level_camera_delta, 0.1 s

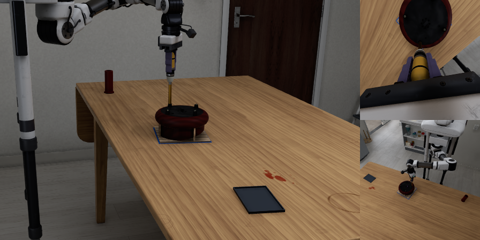R -23 351 1789, 1 100 0, -33 0 -94, 29. Base. Camera 1347, 1 29 96, 100 -3 0

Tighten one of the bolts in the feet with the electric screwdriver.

R500504500500501500487 B500500500
